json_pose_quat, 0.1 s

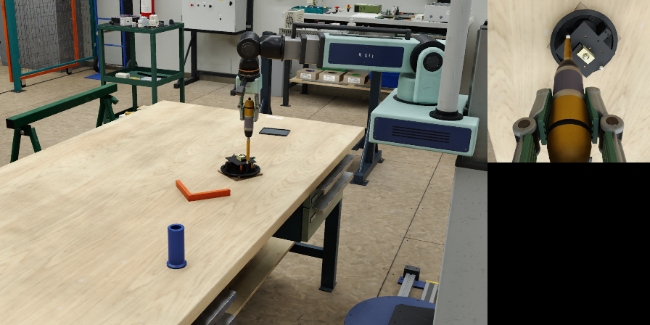R 546 158 968, 4 -15 -99, 99 17 1, 30. Base. Camera -200 1900 1488, 38 -86 -34, -91 -41 2
{"arm": {"position": [0.546, 0.158, 0.968], "rotation": [0.064, 0.642, 0.762, -0.047], "gripper": 0.030}, "base": [0.000, 0.000, 0.000]}

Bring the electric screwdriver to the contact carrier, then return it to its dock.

{"arm": {"position": [0.546, 0.160, 0.977], "gripper": 0.000}}
